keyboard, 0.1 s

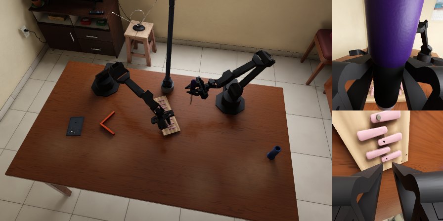R 2 1333 769, 40 91 -11, 91 -37 20, 15. L 121 1127 895, -97 -1 -26, -26 0 97, 29. Camera 1395, -1 83 55, 100 1 0

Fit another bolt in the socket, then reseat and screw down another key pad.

R> d2 r1 w3 k4 q6 j1 x1 L> d7 f2 w5 e1 x10
